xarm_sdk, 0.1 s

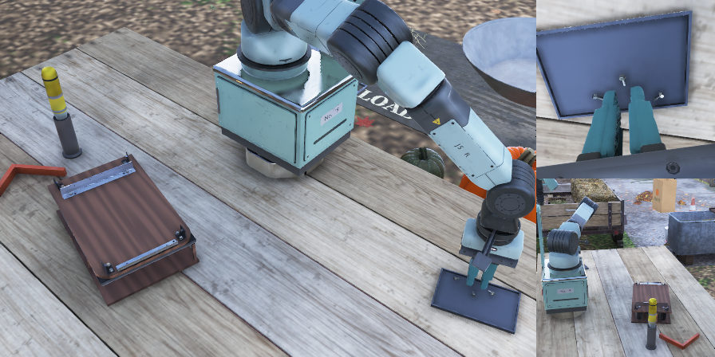R 81 543 36, 0 0 -100, 35 -94 0, 13. Camera 835 708 871, -56 -51 -66, -67 75 -1
arm.set_servo_cartesian([80.8, 543.1, 36.0, 179.9, -0.1, 20.6])
arm.set_gripper_position(119)

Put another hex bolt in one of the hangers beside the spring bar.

arm.set_servo_cartesian([87.8, 545.8, 30.7, 179.8, 0.2, 23.3])
